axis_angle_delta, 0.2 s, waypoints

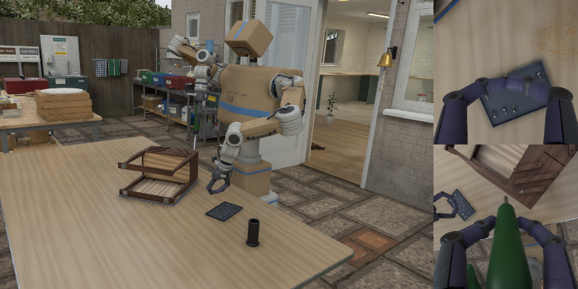R 302 -56 322, 21 17 -96, -36 -90 -24, 23, tips 0 -19 145, 0 20 146. L 375 221 72, 0 -37 -93, -100 1 -1, 0, tips 0 7 130, 0 -6 130. Base. Camera 1124 1257 654, -56 -78 -28, -82 57 4

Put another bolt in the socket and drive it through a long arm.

right position: -0.6 1.1 -0.7; rotation: 0.28 -0.47 0.84 9.6; gripper: 0.8; thumb: 0.0 2.7 -1.3; index: 0.0 -4.1 -2.4
left position: -0.3 -0.9 0.6; rotation: -0.89 -0.18 -0.42 4.6; thumb: 0.0 -1.2 -0.8; index: 0.0 1.7 -1.2
base: 0.0 0.0 0.0
